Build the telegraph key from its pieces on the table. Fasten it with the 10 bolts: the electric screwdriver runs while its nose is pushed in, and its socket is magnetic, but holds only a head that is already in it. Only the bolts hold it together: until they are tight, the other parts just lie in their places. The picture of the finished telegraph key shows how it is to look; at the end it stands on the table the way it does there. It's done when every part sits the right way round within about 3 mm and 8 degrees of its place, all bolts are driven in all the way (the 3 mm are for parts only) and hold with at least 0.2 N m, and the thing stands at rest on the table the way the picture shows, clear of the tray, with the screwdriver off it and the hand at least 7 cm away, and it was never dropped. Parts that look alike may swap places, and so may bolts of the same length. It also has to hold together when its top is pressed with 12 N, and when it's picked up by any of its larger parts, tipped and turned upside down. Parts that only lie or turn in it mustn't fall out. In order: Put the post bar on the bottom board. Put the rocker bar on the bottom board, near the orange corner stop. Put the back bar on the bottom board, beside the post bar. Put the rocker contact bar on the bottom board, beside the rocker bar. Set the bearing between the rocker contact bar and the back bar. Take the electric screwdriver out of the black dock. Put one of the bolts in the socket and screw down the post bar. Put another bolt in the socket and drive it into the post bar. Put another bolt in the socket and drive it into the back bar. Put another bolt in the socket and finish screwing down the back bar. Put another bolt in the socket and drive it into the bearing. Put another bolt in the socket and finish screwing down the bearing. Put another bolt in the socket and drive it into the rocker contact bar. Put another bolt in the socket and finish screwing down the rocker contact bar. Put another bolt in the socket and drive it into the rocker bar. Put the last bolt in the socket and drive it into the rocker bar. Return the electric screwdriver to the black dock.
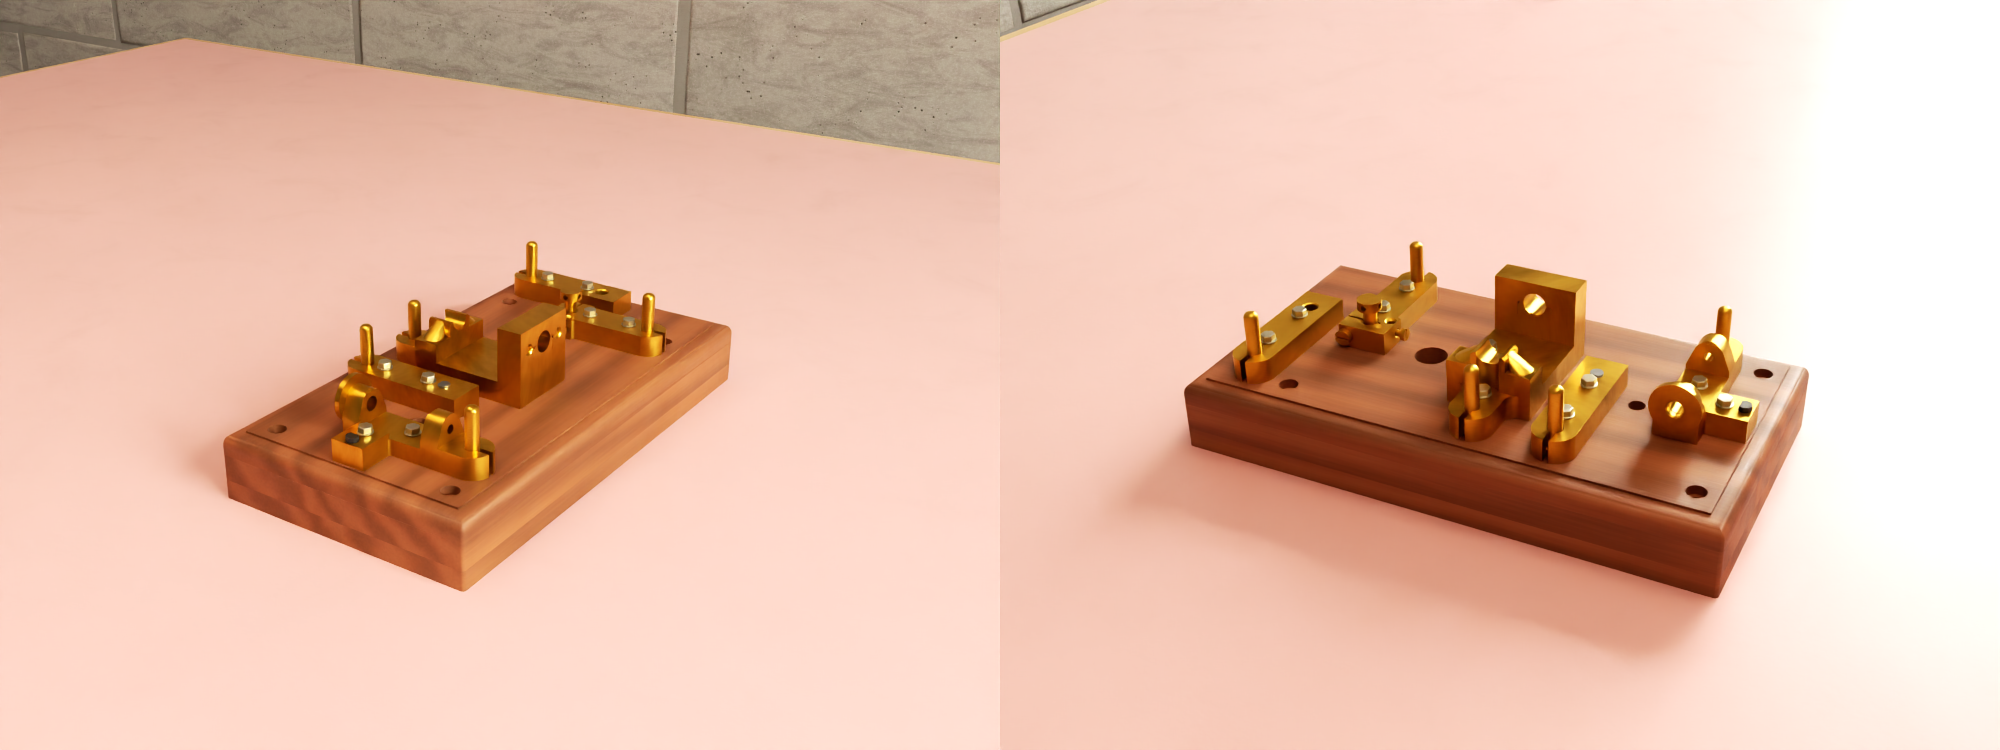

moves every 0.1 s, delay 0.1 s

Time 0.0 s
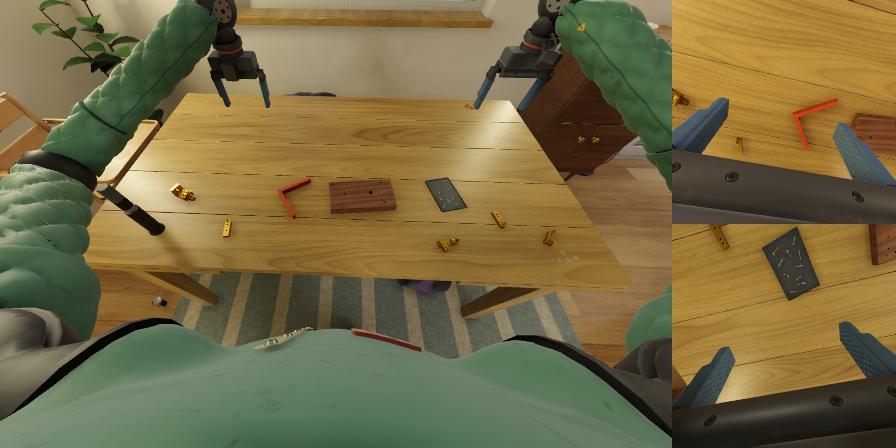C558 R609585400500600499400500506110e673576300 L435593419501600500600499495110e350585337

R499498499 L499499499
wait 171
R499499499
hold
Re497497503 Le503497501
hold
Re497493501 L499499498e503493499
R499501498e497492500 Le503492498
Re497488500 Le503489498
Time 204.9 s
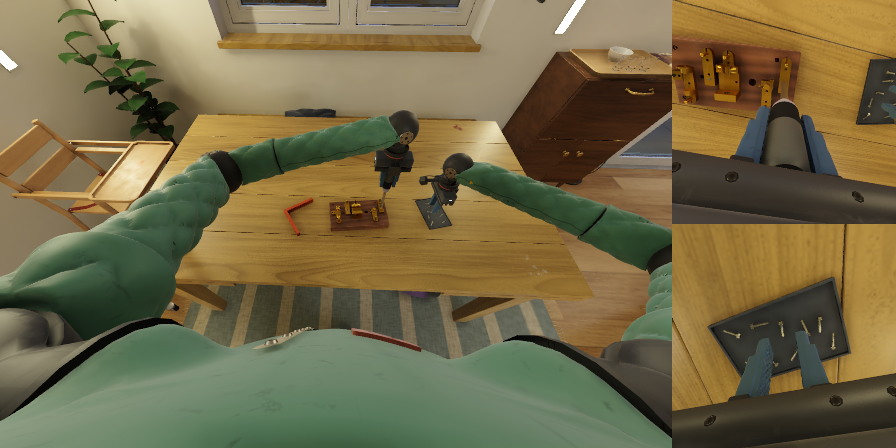C558 R597681388500600500495500600026e670599287 L544645386501600500600499495031e420606362

L498503498
hold
hold
L499502499
hold
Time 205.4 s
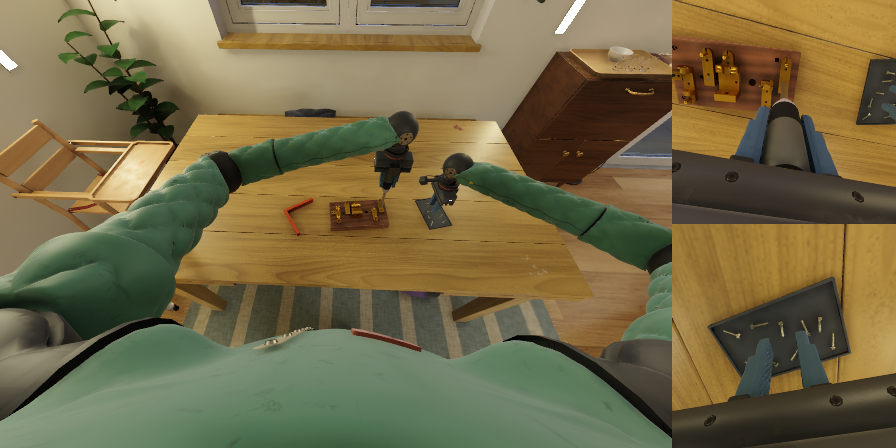C558 R597681388500600500495500600026e670599287 L544646386502600500600498495031e420606362

hold
hold
hold
Le514535483
hold
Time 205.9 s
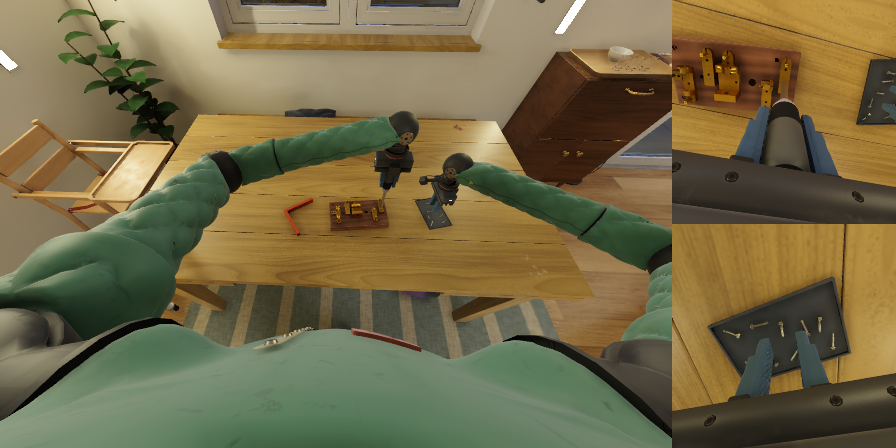C558 R597681388500600500495500600026e670599287 L544645386501600500600499495031e422611359

L498504498
hold
hold
hold
hold
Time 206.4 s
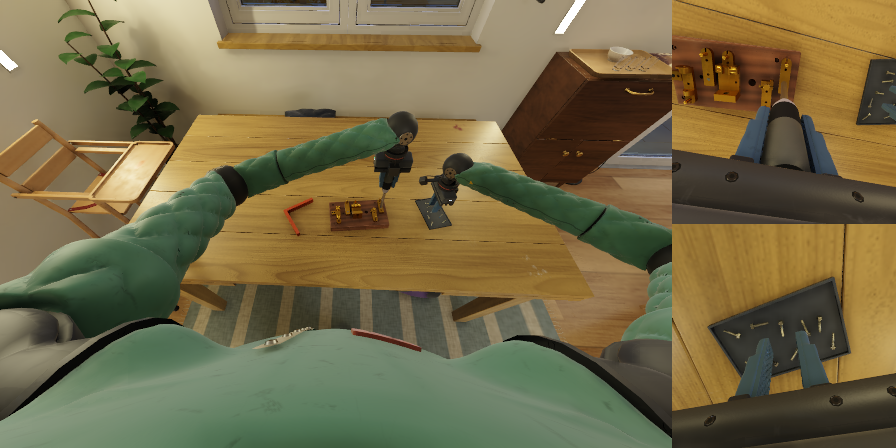C558 R597681388500600500495500600026e670599287 L544646386502600500600498495031e422615357

L499503498
hold
hold
hold
hold
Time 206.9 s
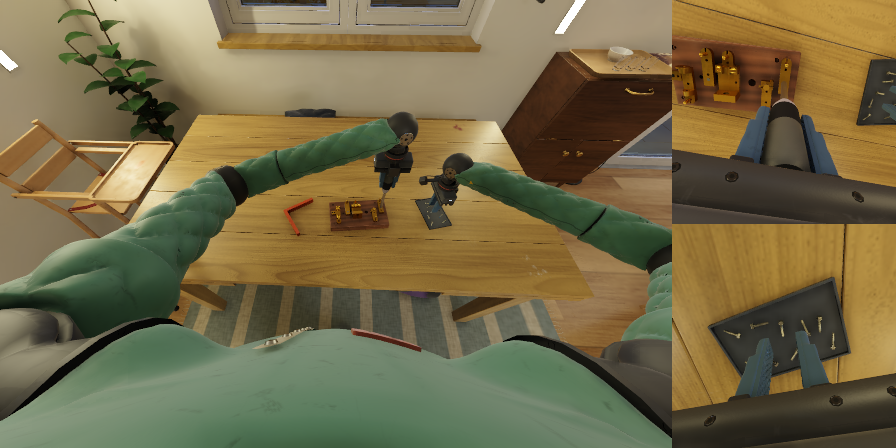C558 R597681388500600500495500600026e670599287 L544646386502600500600498495031e422615357

L499503499
hold
hold
hold
hold
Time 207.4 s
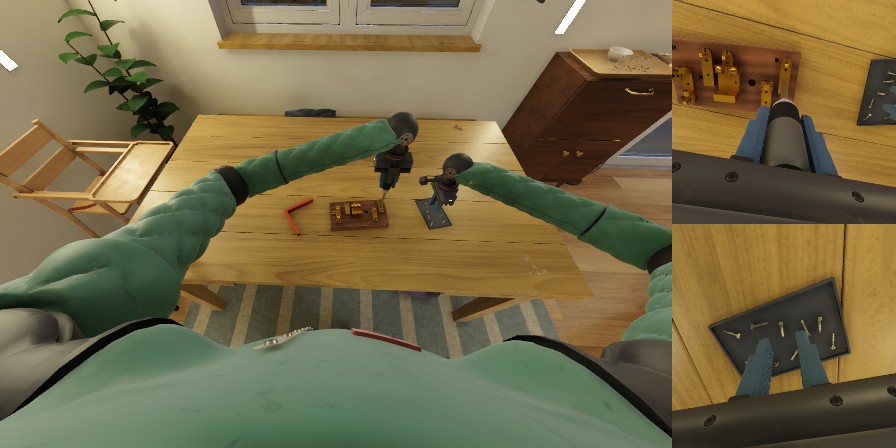C558 R597681388500600500495500600026e670599287 L544646386501600500600499495031e422615357

L498503498
hold
hold
hold
L499503499
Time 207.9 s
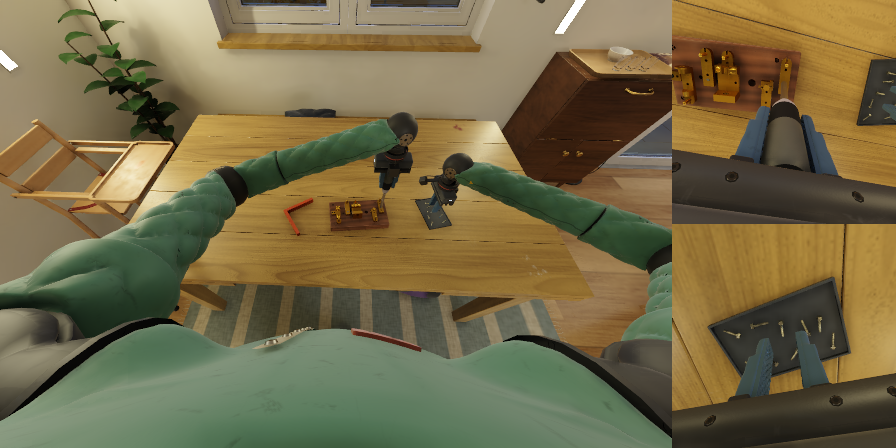C558 R597681388500600500495500600026e670599287 L544647386502600500600498495031e422615357

hold
hold
hold
hold
L499503498
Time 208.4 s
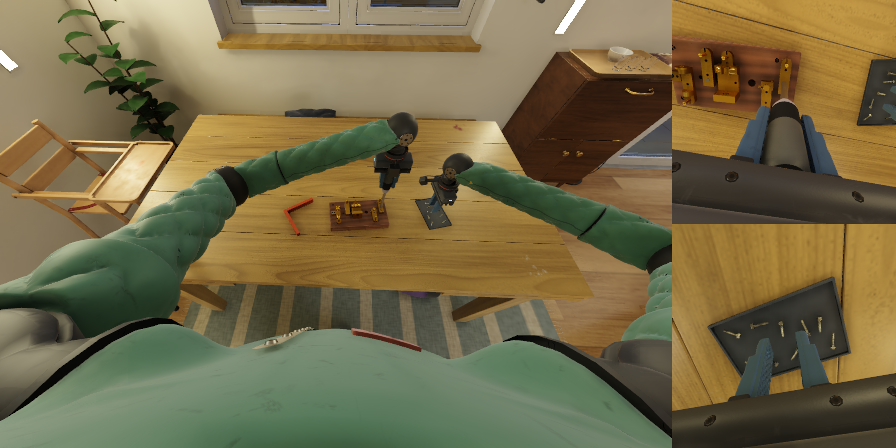C558 R597681388500600500495500600026e670599287 L544647386502600500600498495031e422615357

hold
hold
hold
L498503499
hold
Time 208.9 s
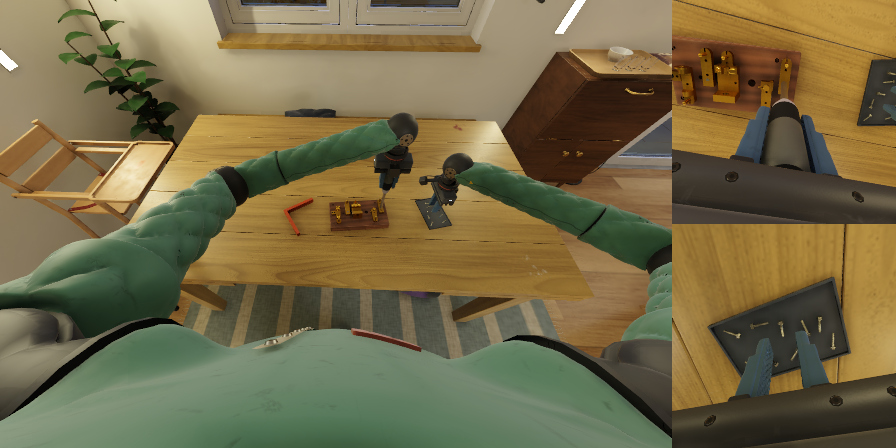C558 R597681388500600500495500600026e670599287 L544647386501600500600499495031e422615357

R499498499500500500484
R499500499500501500500
R499502499500503499500 L499503498
R499504499500504499500
R499504499500504500500
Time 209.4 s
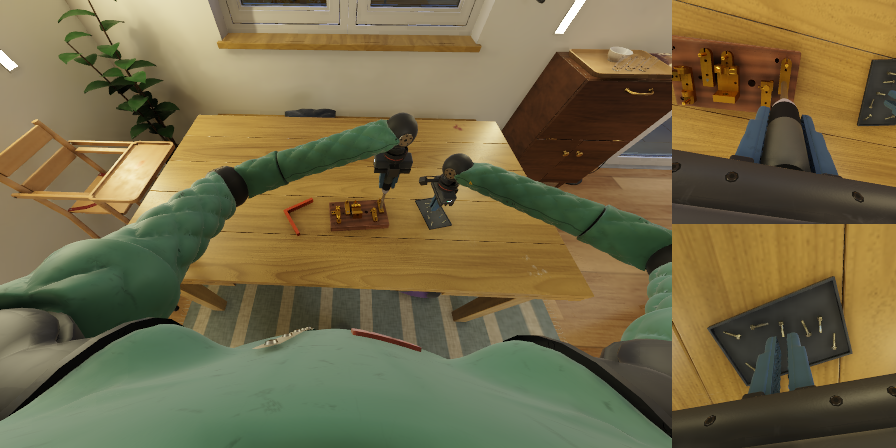C558 R597682388500600500498500600009e670600287 L544647386502600500600498495031e422615357

R499504499500504500500
R499504499500504500500
R499504498
R500504498 L498503499
R500504499
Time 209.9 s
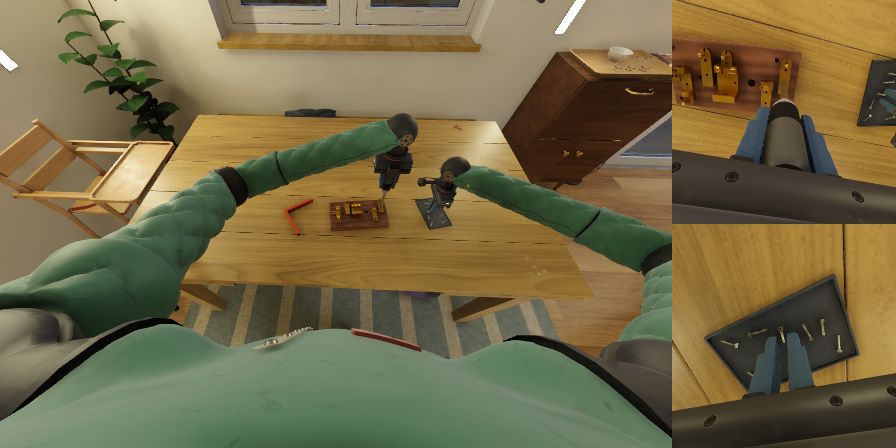C558 R597686388500600500503500600009e669601287 L544647386502600500600498495031e422615357

R499504499
R498504499
R499503499 L499503498
R500502499
R500501499
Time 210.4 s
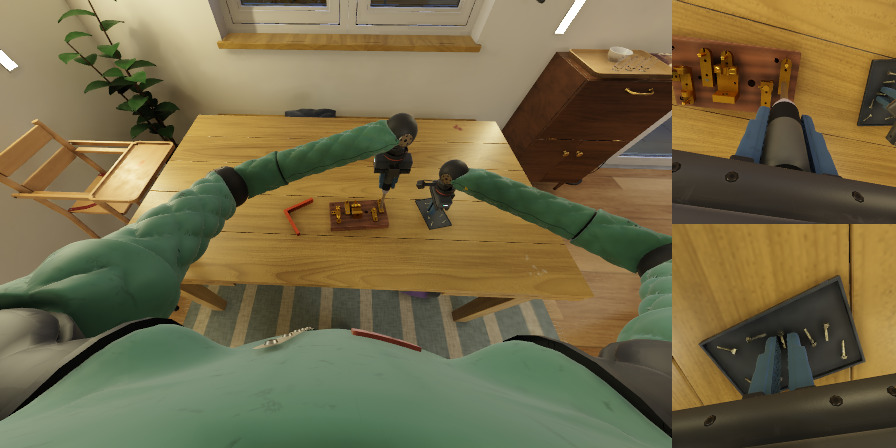C558 R597688388500600500503501600009e669602287 L544647386502600500600498495031e422615357

R499498499
hold
hold
hold
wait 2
R499498499500500500491
